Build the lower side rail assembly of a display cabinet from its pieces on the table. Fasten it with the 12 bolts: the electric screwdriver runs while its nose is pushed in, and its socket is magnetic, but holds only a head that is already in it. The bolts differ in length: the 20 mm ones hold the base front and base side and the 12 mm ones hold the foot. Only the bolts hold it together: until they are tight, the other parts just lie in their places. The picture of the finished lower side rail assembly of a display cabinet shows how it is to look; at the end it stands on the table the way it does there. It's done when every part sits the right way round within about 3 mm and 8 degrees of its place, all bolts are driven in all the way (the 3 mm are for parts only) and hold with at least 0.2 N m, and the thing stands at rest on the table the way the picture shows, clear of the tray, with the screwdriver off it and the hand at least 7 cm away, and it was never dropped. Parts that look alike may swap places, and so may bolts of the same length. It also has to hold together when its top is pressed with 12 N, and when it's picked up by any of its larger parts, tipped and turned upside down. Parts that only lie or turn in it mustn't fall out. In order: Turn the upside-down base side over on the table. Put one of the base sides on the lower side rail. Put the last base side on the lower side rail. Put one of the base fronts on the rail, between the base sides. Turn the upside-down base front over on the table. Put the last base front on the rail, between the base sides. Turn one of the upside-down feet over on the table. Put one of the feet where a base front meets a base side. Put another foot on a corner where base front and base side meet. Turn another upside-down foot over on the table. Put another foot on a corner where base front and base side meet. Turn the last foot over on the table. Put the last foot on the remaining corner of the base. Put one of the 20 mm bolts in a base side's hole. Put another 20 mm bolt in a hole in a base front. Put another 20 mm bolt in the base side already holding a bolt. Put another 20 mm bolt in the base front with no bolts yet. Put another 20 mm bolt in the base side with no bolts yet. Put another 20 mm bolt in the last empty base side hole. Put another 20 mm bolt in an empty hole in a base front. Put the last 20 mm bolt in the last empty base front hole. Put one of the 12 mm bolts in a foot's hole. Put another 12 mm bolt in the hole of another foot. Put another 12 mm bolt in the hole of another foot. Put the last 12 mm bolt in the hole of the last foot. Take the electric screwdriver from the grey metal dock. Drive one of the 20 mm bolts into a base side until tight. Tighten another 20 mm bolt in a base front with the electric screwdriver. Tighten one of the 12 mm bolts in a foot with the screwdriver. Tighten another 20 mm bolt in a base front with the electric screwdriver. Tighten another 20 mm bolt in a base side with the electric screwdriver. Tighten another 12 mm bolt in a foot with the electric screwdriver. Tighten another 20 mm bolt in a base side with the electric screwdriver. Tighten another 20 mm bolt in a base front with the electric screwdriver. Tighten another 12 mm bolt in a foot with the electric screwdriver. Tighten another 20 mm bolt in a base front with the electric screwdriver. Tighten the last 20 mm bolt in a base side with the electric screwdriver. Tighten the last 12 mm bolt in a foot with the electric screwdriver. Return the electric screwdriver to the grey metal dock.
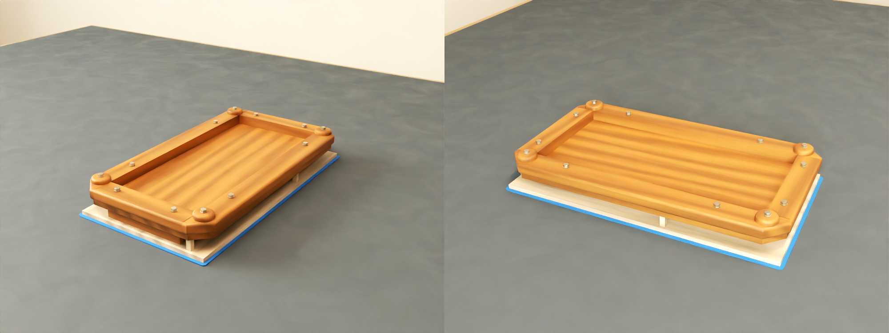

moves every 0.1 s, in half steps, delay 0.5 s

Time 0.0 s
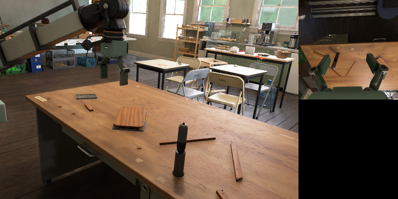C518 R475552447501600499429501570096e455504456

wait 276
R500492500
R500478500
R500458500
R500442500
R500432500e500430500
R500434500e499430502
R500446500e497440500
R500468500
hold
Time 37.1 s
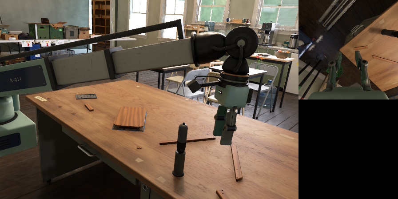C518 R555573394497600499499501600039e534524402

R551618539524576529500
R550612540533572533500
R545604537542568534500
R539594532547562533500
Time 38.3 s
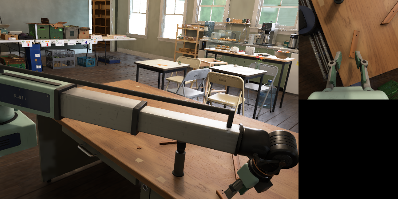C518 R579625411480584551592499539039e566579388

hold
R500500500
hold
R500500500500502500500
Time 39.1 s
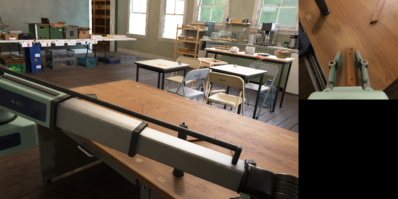C518 R581635413484571569597499525039e566591382

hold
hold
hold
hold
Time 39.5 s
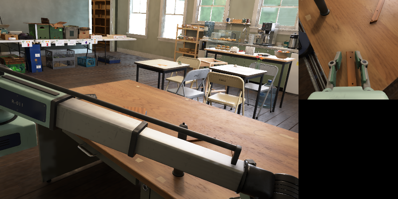C518 R581635413484571569597499524039e566591382

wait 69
R502498497
R504496491
R508490474500498500500
R514486456
R522484435500496500500
R526488418
R527498421500496500500
R522510435
R514518459
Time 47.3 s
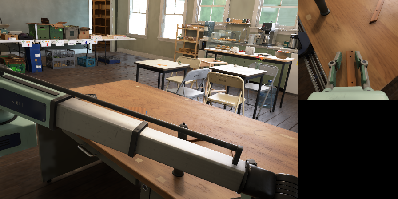C518 R582634410484571569597499524039e567590379

R507520476
R503514490
hold
hold
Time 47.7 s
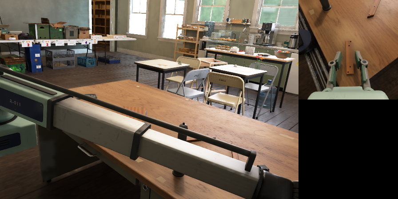C518 R586632399483571568596498526039e573589368

hold
hold
hold
hold
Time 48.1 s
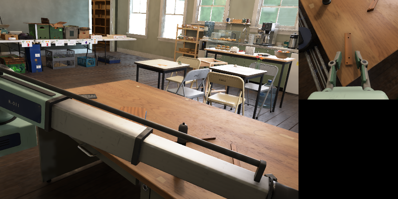C518 R587635395482571568596499527039e574592365

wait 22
R500502500
R500506500
R500512500
R500520503
R500524503
R500526503
R500522500
R500518500500498500461
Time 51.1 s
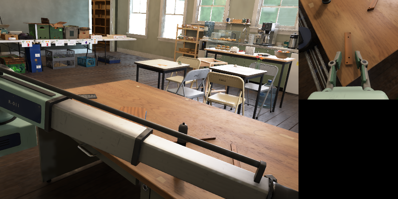C518 R587635395482571568596499527039e574592365

hold
R500506500
R500502500500500500500
hold
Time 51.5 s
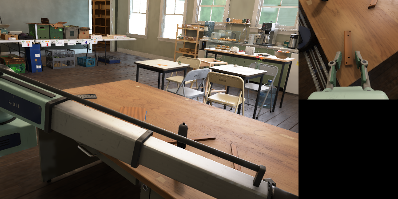C518 R588639395482571568596499527039e574596366

hold
hold
hold
hold
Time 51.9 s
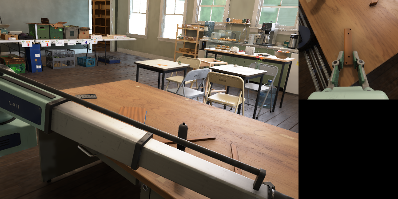C518 R588641395482571568596498528024e574597366

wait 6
R500498500496500499500
R500490500490500497500
R500468503475500494500
R501446506459500488500
R500432510444496485500
R497430515435490481500
R495438521433476477500
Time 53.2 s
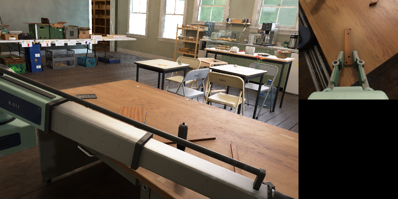C518 R588640395482572567596499527024e574596366

R493444524434462475500
R489452529439450472500
R490458532445440471500
R488464531450434467500
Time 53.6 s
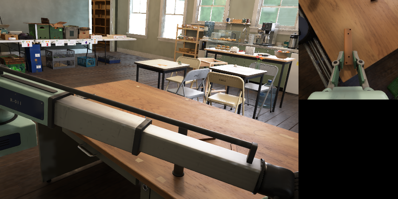C518 R588631396487588546596499529024e571580379

R490468532454430465500
R491472533459428461500
R491474533463426459500
R491480533468426455500
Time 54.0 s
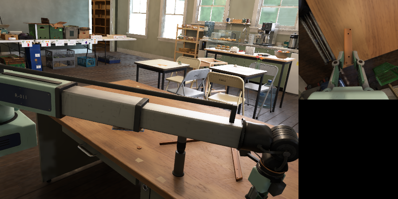C518 R586623401495599511586499551024e564566401

R491484530473426452500
R491486530478428448500
R491490530483430444500
R492494531488434440500
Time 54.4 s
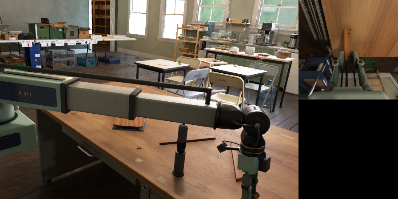C518 R584619406515598489559500581024e550563417

R492502531493440437500
R494514533497454432500
R492524531501468430500
R489532526501482440500
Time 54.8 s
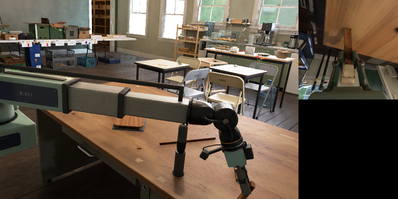C518 R582617411546588489522501597024e531566422

R480534518503494458500
R469530510500498493500
R455526505499500529500
R447526499497500557500
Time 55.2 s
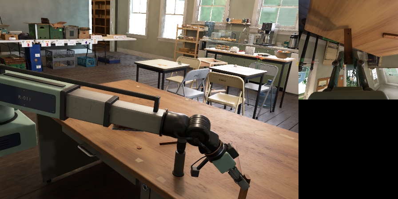C518 R581619418578562505492502600024e514578419

R441534497495500573500
R447544495495502580500
R455552495493502583500
R466560496494502584500
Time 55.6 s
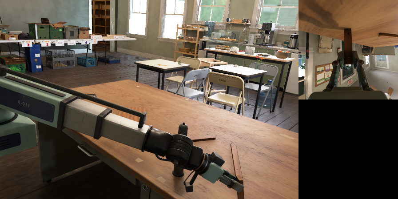C518 R577622419583555507490502600024e506587420

R478566497493500583500
R481566496493500579500
R484564498492500573500
R491556499496502558500
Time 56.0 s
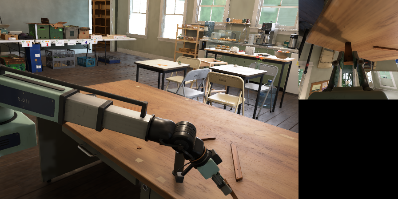C518 R567628419552585504490502599025e512577421

R497542500497502542500
hold
R501514498498502513500
hold
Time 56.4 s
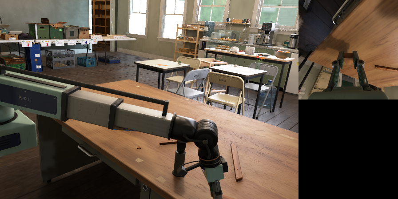C518 R564638418514599501489501599025e529578422

hold
hold
hold
hold
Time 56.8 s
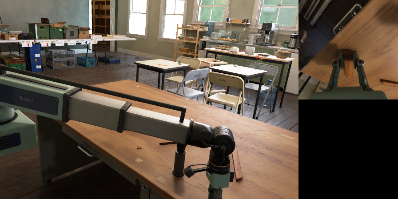C518 R564642419502600500489500599024e539582422

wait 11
R500502500500502503514
hold
hold
R500502497499500502500
hold
hold
R500500500
hold
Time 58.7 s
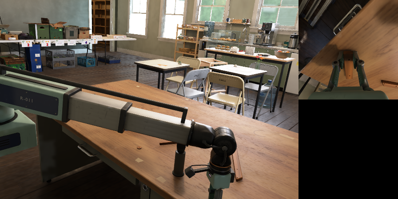C518 R564642419501600500489500599024e539582422

R502500501
R504500501
R513500502
R528500502
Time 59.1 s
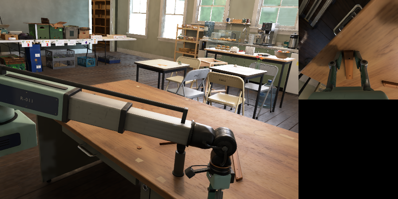C518 R564642418501600500489500599038e539582422

R542498503
R555498505
R557498506
R550498506
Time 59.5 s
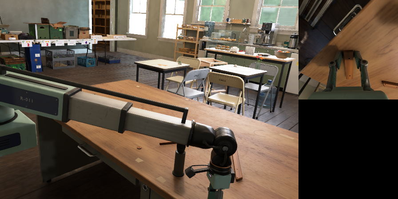C518 R564642418501600500489500599038e540582422

R537498504
hold
hold
hold
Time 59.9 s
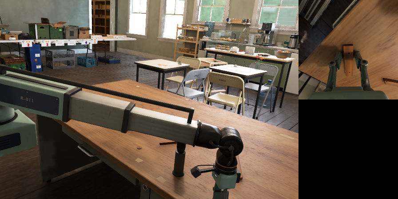C518 R572642419501600500489500599038e547582423

R500500500500500500462
hold
hold
hold
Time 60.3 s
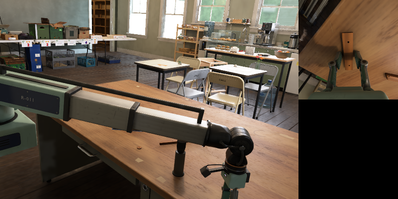C518 R576642420500600500489500599038e552582423

hold
hold
hold
hold
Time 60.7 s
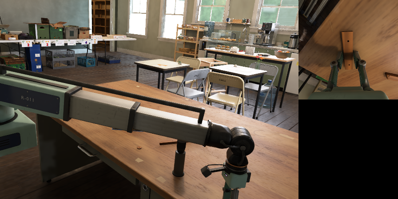C518 R576642420500600500489500599024e552582423

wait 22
R500496500
R500492500
R499484502
R498474503
R491460513
R482444522
R472422536
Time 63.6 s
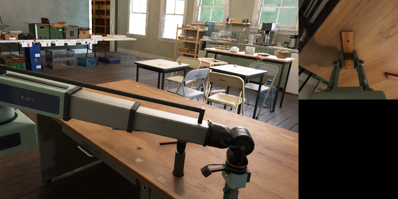C518 R576641420500600500489500599024e552582423

R467404547500502500500
R462388554
R460382557
R458382559
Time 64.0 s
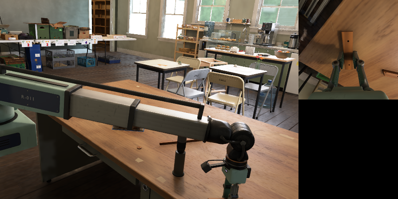C518 R575636421500600500489500599024e551577424

R459382562
R461384563500502500500
R459384562
R458386563
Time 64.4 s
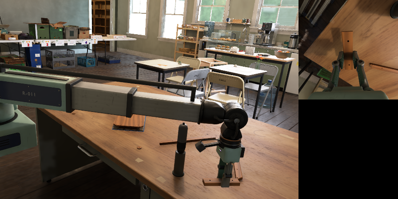C518 R569619429501600499490501600024e545562431

R457386560
R456390562502502501500
R455396566
R450410575
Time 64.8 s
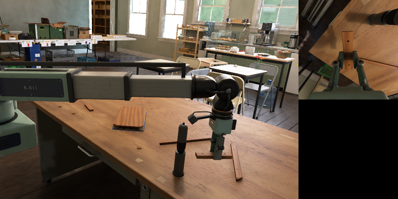C518 R563600439501600499491501600024e538546440

R444426586
R436450597500502500500
R431474605
R427500607500504500500
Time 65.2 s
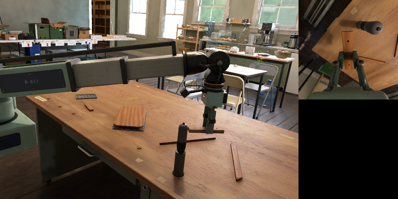C518 R556582449501600500492500600024e531530449

R427518607
R426534605
R427544603502502501500
R426554602
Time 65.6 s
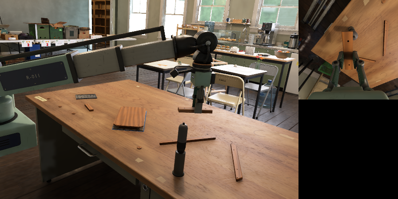C518 R545572466501600499493501600024e522522461

R427558603502502501500
R429560604500502500500
R431562605500502500500
R431560605500502500500
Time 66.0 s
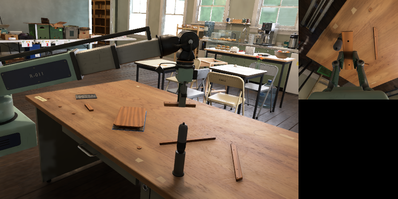C518 R533578482501600499494501600024e510526476

R429558604
R428556601502502501500
R428556601
R429556604502504501500
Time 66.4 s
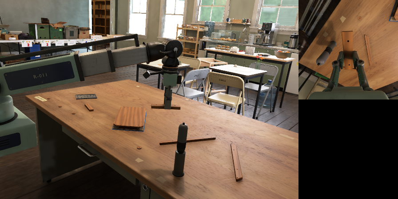C518 R522588499501600499495501600024e499534490

R429558604
R429560604
R427560603500502500500
R427558603
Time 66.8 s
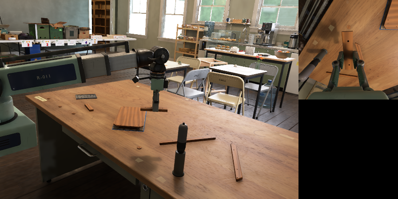C518 R512596514500600499496501600024e489542503

R427556603500502500500
R428556601503502500500
R428558601
R427558600502502501500
